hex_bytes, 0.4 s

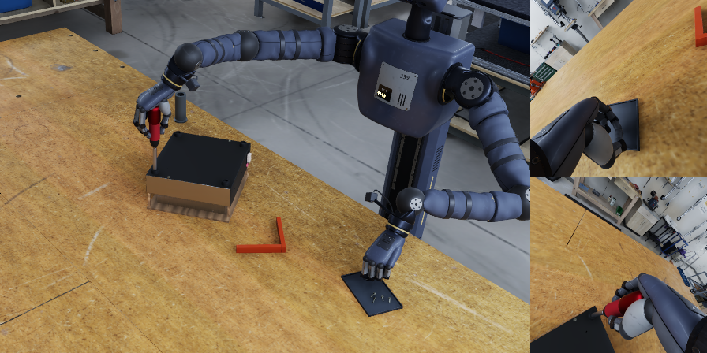R -240 906 1570, 2 100 3, -93 3 -37, 21, tips 15 27 124, 23 63 125, 6 62 125, -10 43 56, -22 42 51. L 346 1142 1290, 0 100 0, 65 0 76, 0, tips 18 -39 106, 19 -52 108, 7 -44 67, -10 -42 60, -22 -41 54. Base. Camera 1152, 4 55 84, 100 -6 0

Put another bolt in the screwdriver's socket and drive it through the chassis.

800800800800800800F107FD80D8007FB7F28018008008008008008008008008008018007FB800800800FFF80A7E77F480C81E7EA8018007E67F47FA7E17FE7F97F3800800800
